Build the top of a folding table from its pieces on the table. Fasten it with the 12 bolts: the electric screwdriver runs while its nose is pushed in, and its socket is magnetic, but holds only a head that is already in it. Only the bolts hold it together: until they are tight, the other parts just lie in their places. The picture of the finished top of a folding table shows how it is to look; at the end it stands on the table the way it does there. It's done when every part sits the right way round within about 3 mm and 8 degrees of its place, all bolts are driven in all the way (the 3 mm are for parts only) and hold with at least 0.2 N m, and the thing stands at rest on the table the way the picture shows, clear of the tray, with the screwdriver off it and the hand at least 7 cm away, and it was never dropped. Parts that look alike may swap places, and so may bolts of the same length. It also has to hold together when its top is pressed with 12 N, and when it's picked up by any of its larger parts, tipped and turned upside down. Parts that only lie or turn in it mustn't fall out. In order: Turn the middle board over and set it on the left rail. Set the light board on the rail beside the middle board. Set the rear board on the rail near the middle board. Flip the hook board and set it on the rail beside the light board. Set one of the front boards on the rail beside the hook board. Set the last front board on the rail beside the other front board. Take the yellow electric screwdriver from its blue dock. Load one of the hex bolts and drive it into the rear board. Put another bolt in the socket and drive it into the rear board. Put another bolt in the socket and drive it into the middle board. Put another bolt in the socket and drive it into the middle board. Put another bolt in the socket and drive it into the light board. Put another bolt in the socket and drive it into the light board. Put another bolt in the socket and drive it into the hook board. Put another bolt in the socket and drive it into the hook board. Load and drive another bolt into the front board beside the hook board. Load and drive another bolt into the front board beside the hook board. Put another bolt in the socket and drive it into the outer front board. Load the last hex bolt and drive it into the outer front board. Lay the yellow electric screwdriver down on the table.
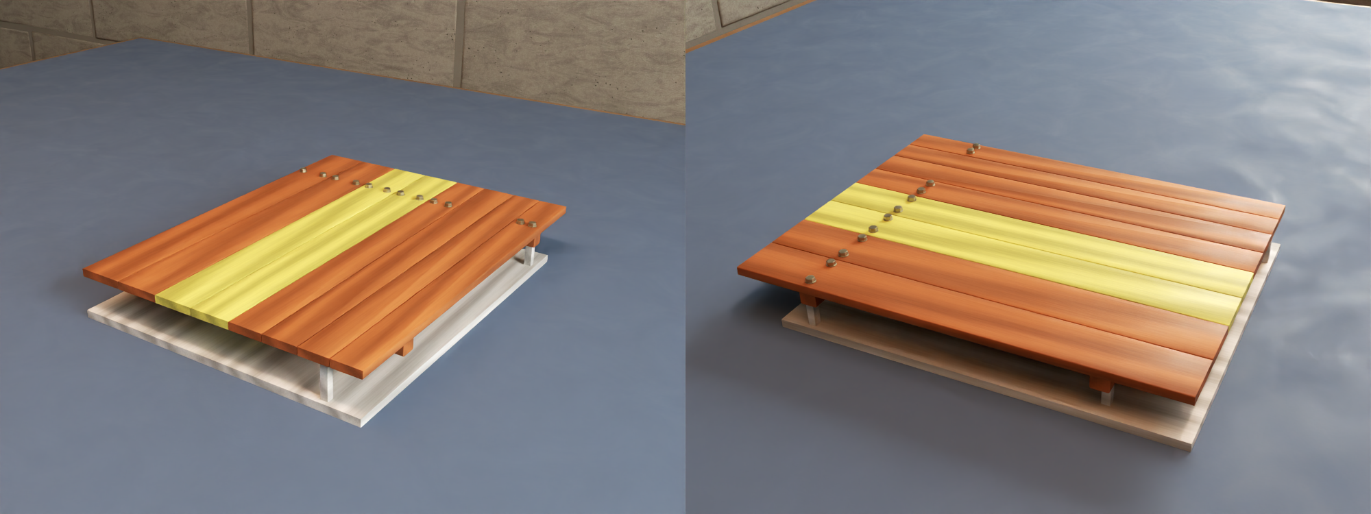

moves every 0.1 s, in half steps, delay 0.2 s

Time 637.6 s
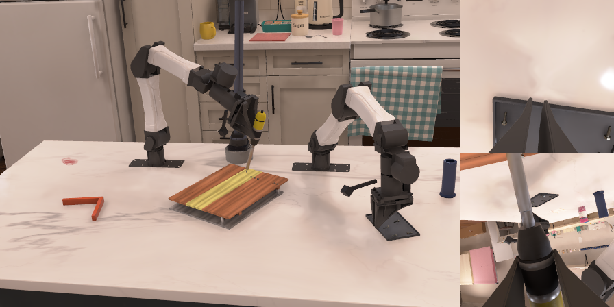C522 R510672702571550451558497581032 L594711624510599491480511597011

L521506510507488496500
hold
hold
L502502502
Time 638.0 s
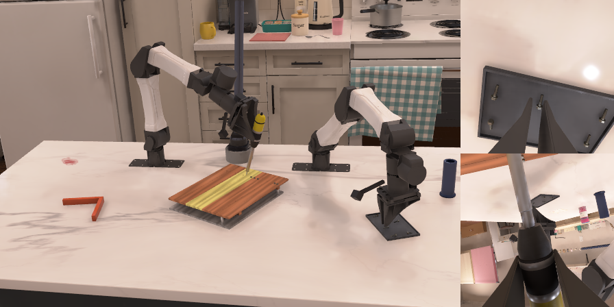C522 R510673702571550450559497581032 L600712627515599499468506595011

hold
hold
hold
hold
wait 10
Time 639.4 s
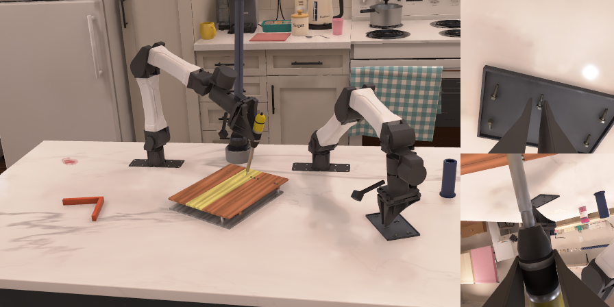C522 R510673702571550450559497581032 L599712627515599499468506595011

hold
hold
hold
hold
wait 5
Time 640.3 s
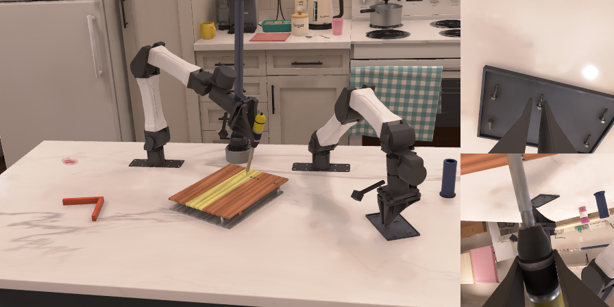C522 R510673702571550450559497581032 L599712627515599499468506595011

hold
hold
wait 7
R516450486 L503506503
R515456483489500486500 L501510506500500500500
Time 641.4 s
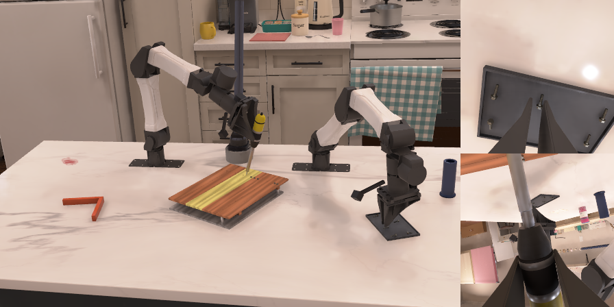C522 R510673702571550450559497581032 L599712627515599499468506595011

R515460483 L499516506
R515462485 L499516506500500500500
R515466483 L502508502
R513468483489500488500 L502502498
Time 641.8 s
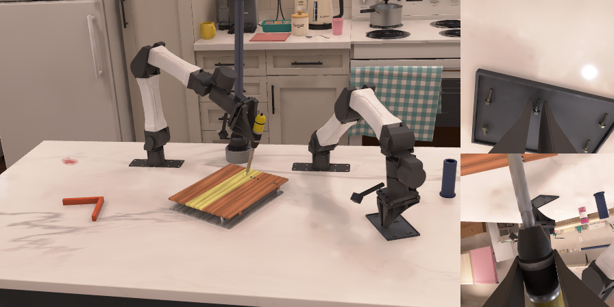C522 R510674701571550451559497581032 L599714628515599499469505595011

R512470487
R515468495492500490500
R516466497
R511462496
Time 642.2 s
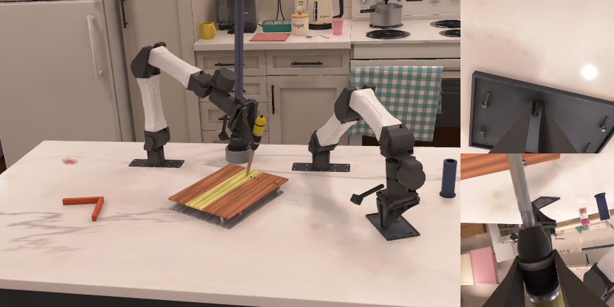C522 R510675701571550451559497581032 L599715628515599499469505595011

R509460492
R504460489489500488500
R504460491
R507460494
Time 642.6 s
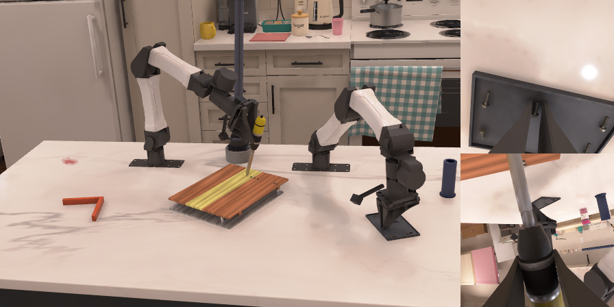C522 R510675701571550450559497581032 L599715628515599499469505595011

hold
hold
R507462492
hold
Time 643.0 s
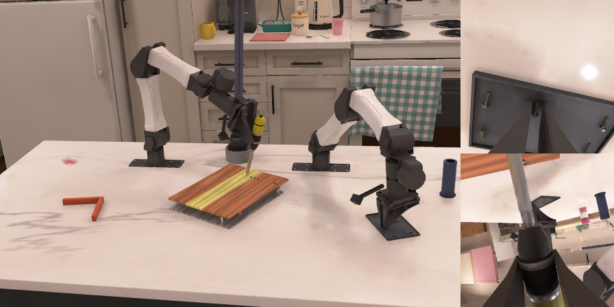C522 R510675702571550450559497581032 L599715628515599499469505595011

hold
R508462490492500490500
R509462492
hold
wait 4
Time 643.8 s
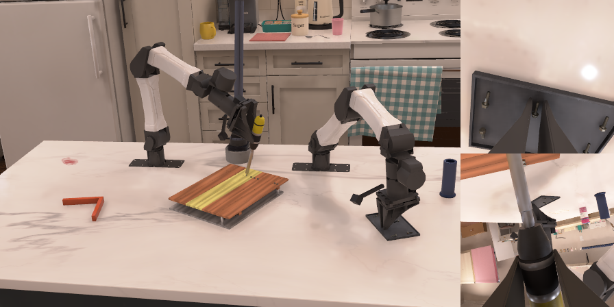C522 R510675702571550450559497581032 L599715628515599499469505595011

hold
hold
hold
hold
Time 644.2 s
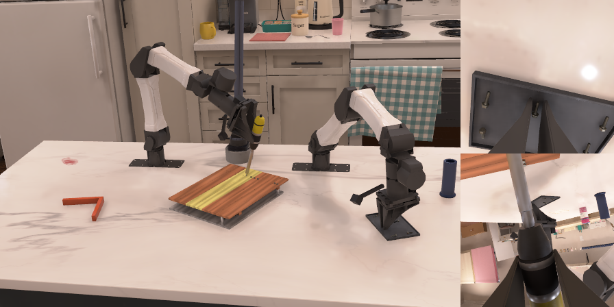C522 R510675702571550450559497581032 L599715628515599499469505595011

hold
hold
hold
hold
hold
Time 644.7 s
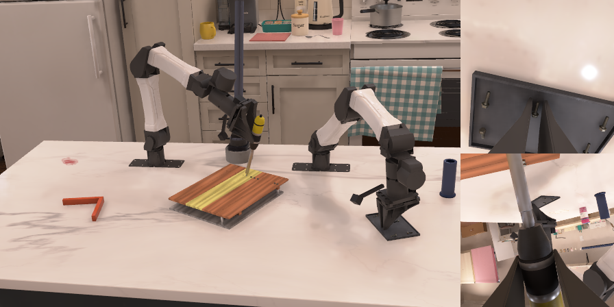C522 R510675702571550450559497581032 L599715628515599499469505595011

hold
hold
hold
hold
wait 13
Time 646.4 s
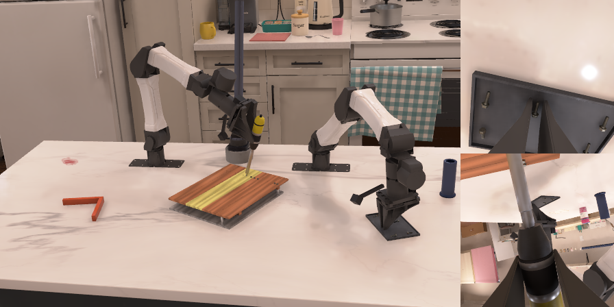C522 R510675702571550450559497581032 L599715628515599499469505595011

L502498498498500498489
R513464493
R517468494492500491500 L504500499498500500500
hold
L502498498
R510464488
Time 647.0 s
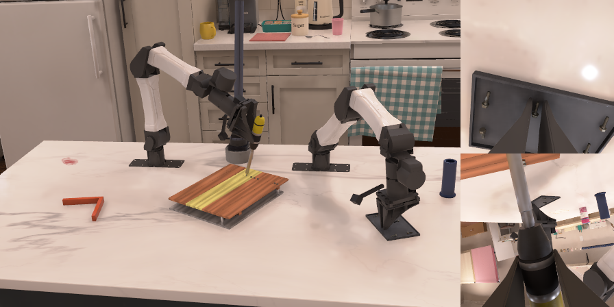C522 R510675702571550450559497581032 L599715628515599499469506595011

R505464485
R501460494488500482500
R493456504480500474500
R486454509475500469500
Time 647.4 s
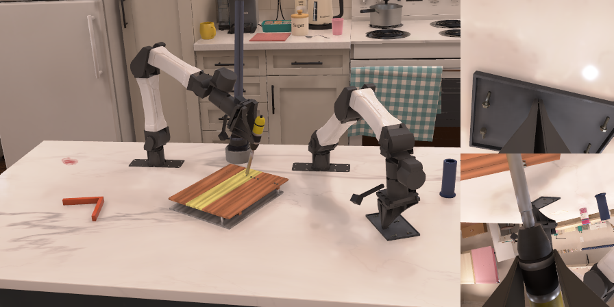C522 R510675701571550450559497581032 L599715628515599499469506595001

R480456512473500467500
R480456512473500467500
R481458514473500467500
R488460509478500472500
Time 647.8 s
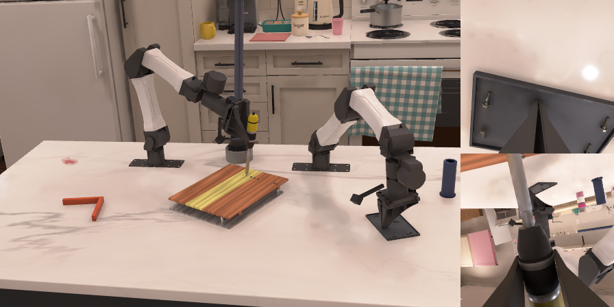C522 R506674704576537446559497581032 L599715628515599499469506595001

R493464504483500479500
hold
hold
hold
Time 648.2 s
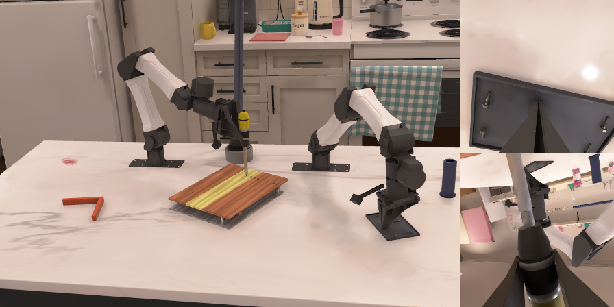C522 R502674707579522444559497581032 L599715628515599499469506595001

hold
R505462497
hold
hold
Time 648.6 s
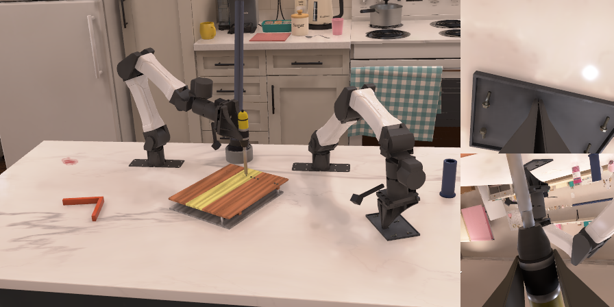C522 R502674707579522443559497581032 L599715628515599499469506595001

hold
hold
hold
hold
